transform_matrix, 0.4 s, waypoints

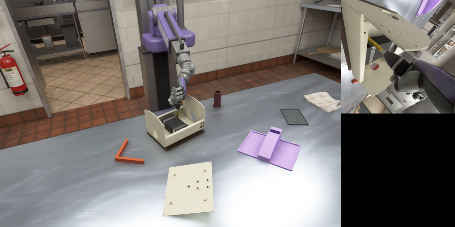R 721 -219 172, 16 -98 -15, 95 19 -25, 0, tips 37 65 102, 19 31 75, 5 29 74, -8 26 68, -20 29 64. Base. Camera 1656 -504 711, -81 26 -53, 34 94 -6
matrix: -0.274 0.948 0.160 0.721 0.102 0.194 -0.976 -0.219 -0.956 -0.251 -0.150 0.172; gripper: 0.000; thumb: 0.037 0.065 0.102; index: 0.019 0.031 0.075; middle: 0.005 0.029 0.074; ring: -0.008 0.026 0.068; little: -0.020 0.029 0.064
base: 0.000 0.000 0.000

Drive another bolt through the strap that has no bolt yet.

matrix: -0.274 0.948 0.160 0.719 0.108 0.195 -0.975 -0.222 -0.956 -0.250 -0.156 0.171; thumb: 0.034 0.074 0.097; index: 0.020 0.031 0.052; middle: 0.005 0.029 0.073; ring: -0.009 0.028 0.055; little: -0.016 0.030 0.060
